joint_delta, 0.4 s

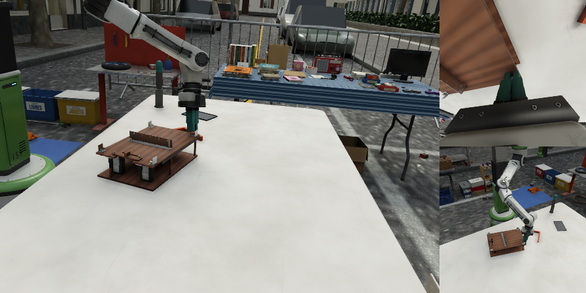R joints 57 77 -115 74 -115 64 -123, 829 -214 860, 10 -26 -96, 46 87 -19, 6. Torso joints 549. Base. Camera 1058 -1394 1266, -10 93 -36, 99 13 7

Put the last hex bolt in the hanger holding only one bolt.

R497498501494501498497494 B500500500
